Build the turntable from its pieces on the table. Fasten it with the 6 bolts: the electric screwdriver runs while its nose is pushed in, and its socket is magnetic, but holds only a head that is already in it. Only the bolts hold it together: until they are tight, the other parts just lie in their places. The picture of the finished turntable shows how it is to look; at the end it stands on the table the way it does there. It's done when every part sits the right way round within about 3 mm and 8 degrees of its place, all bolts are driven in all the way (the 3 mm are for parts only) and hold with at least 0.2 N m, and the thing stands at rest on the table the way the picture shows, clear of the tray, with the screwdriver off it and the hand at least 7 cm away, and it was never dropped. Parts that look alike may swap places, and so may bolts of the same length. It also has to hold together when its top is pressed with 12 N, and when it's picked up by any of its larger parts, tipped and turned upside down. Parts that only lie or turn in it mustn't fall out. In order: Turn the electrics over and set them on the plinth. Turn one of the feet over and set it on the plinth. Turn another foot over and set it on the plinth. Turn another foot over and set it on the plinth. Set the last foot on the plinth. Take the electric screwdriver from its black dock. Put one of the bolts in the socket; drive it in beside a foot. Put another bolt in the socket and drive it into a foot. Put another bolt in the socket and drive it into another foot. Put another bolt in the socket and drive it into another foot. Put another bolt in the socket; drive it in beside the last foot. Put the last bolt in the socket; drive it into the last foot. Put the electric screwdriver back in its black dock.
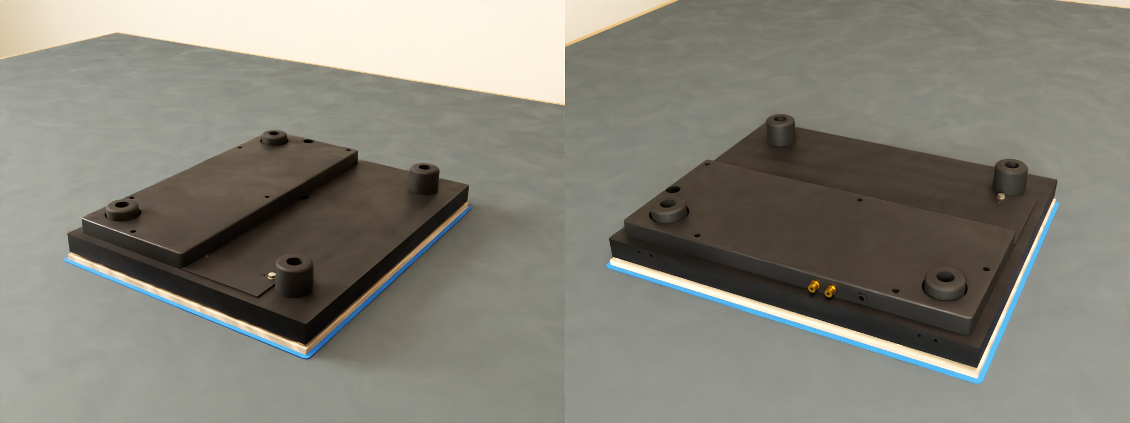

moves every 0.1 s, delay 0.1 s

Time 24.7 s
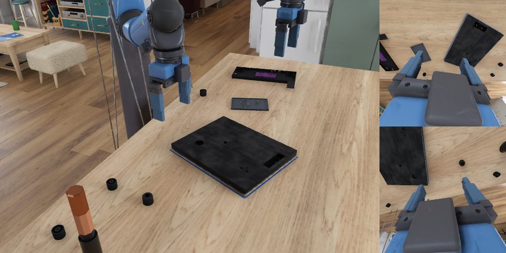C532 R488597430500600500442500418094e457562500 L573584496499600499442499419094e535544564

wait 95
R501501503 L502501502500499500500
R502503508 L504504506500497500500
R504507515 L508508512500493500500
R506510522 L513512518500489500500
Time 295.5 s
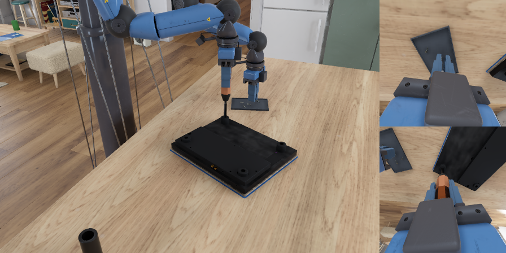C532 R528613501500600501483501401031e448558500 L559649542500600499443500418009e495561581

hold
hold
hold
hold
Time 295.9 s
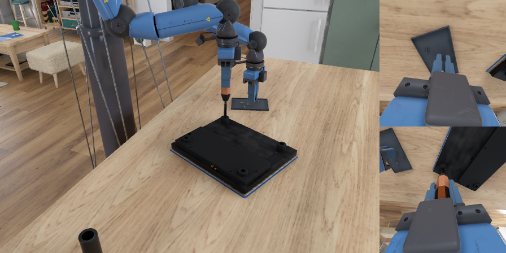C532 R528613501500600501483501401031e448558500 L559649543500600499443500418009e495561581

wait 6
R499501499
R499500499
R500499499
R500497499
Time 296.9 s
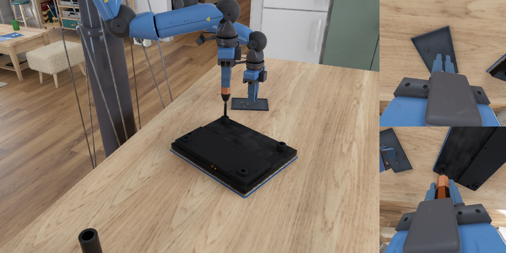C532 R528613501500600501483501401031e448558500 L559649543500600499443500418009e495561581

R499496499
R499495500
R499496501
hold
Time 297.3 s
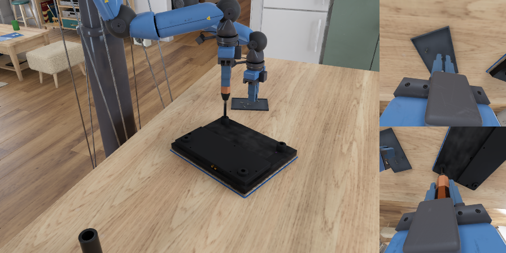C532 R528612501500600500483500401031e448558500 L559649542500600499443500418009e495561581

hold
hold
hold
hold
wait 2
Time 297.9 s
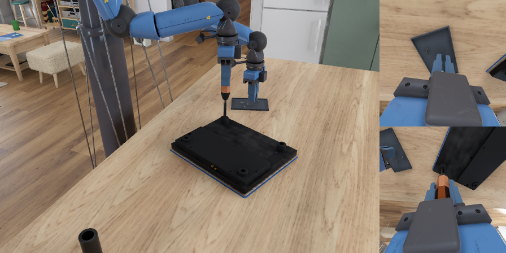C532 R528611501500600500483500401031e448558500 L559649542500600499443500418009e495561581

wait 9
R500501500
R499504499
R499505499
R499505500
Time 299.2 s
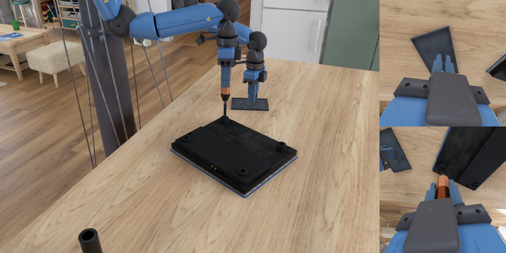C532 R528613501500600501483501401031e448558500 L559649542500600499443500418009e495561581

R498507500
R498508500
R498509499
R500499500500500500500
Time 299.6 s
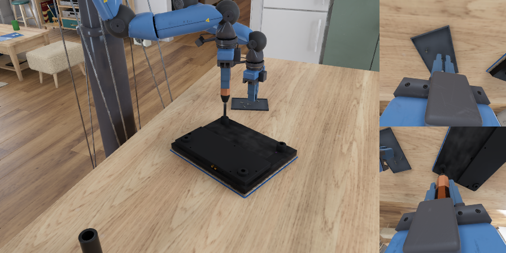C532 R528614501500600500483500401031e448558500 L559649543500600499443500418009e495561581

hold
hold
hold
hold
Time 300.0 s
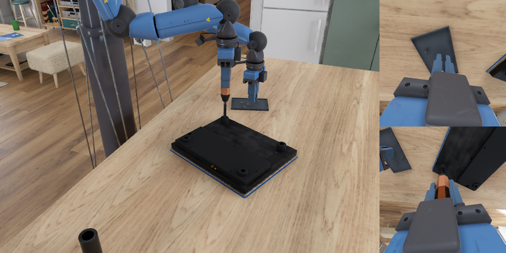C532 R528613501500600501483501401031e448558500 L559649542500600499443500418009e495561581

hold
hold
hold
hold
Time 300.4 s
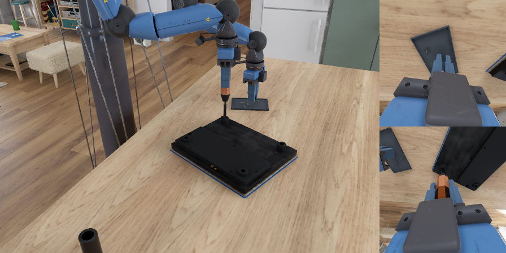C532 R528613501500600500483500401031e448558500 L559649543500600499443500418009e495561581

hold
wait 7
R500502500
R500504500
R500505500
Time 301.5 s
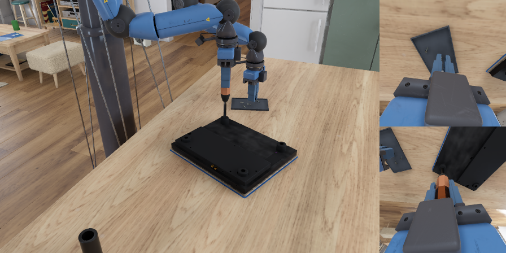C532 R528613501500600500483500401031e448558500 L559649543500600499443500418009e495561581

hold
R500505500
hold
hold
